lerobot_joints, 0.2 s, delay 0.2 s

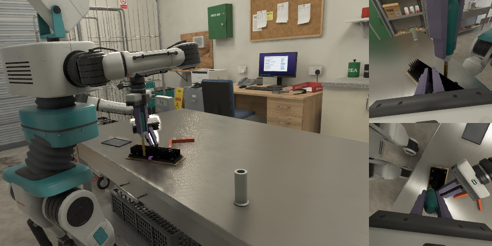R joints 95 33 -101 120 -91 80 -13, 358 -97 146, 0 0 -100, 98 18 0, 30. L joints 56 10 -78 58 -56 69 -95, 397 -122 67, -45 -77 -46, -86 51 0, 12. Torso joints 371. Base. Camera -490 -983 472, 77 59 -25, 59 -80 -6
{"right_j1.pos": 94.8, "right_j2.pos": 32.5, "right_j3.pos": -101.4, "right_j4.pos": 119.6, "right_j5.pos": -91.0, "right_j6.pos": 80.4, "right_j7.pos": -13.5, "right_grip.pos": 24, "left_j1.pos": 55.5, "left_j2.pos": 10.5, "left_j3.pos": -77.7, "left_j4.pos": 58.1, "left_j5.pos": -56.0, "left_j6.pos": 68.7, "left_j7.pos": -94.6, "left_grip.pos": 9, "t1.pos": 370.9, "forward.pos": 0.0, "left.pos": 0.0, "turn_left.pos": 0.0}

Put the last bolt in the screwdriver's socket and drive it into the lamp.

{"right_j1.pos": 94.0, "right_j2.pos": 32.5, "right_j3.pos": -101.9, "right_j4.pos": 119.2, "right_j5.pos": -91.7, "right_j6.pos": 79.8, "right_j7.pos": -13.7, "right_grip.pos": 0, "left_j1.pos": 55.6, "left_j2.pos": 10.3, "left_j3.pos": -78.0, "left_j4.pos": 57.8, "left_j5.pos": -56.4, "left_j6.pos": 68.6, "left_j7.pos": -94.4, "left_grip.pos": 9, "t1.pos": 370.2, "forward.pos": 0.0, "left.pos": 0.0, "turn_left.pos": 0.0}
